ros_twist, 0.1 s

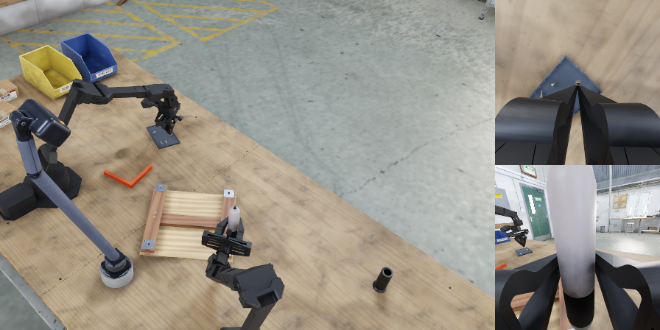R 308 -206 193, 88 47 0, 47 -88 1, 32. L 543 364 67, 1 0 -100, -93 -37 -1, 2. Camera -453 -778 1339, 59 43 -69, 66 -74 10

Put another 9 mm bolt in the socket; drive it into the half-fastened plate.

right_twist: {linear: {x: 0.000, y: 0.000, z: 0.000}, angular: {x: 0.00, y: 0.00, z: 0.00}}
right_gripper: {position: 0.021}
left_twist: {linear: {x: -0.023, y: -0.253, z: 0.072}, angular: {x: 0.00, y: -0.09, z: -1.22}}
left_gripper: {position: 0.000}
